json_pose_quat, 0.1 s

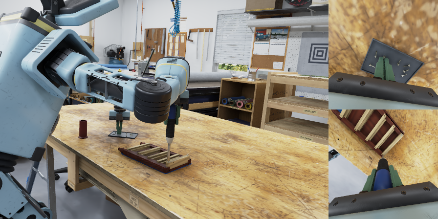R 406 -393 206, 0 0 -100, 87 -49 0, 32. L 526 133 15, 0 0 -100, 80 -60 0, 2. Base. Camera -310 -1119 447, 67 72 -19, 74 -67 6
{"right": {"position": [0.406, -0.393, 0.206], "rotation": [0.001, 0.864, 0.504, 0.001], "gripper": 0.032}, "left": {"position": [0.526, 0.133, 0.015], "rotation": [0.002, -0.896, -0.445, 0.000], "gripper": 0.002}, "base": [0.000, 0.000, 0.000]}

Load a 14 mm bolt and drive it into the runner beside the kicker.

{"right": {"position": [0.406, -0.393, 0.203], "rotation": [-0.002, 0.863, 0.504, 0.001], "gripper": 0.000}, "left": {"gripper": 0.003}}
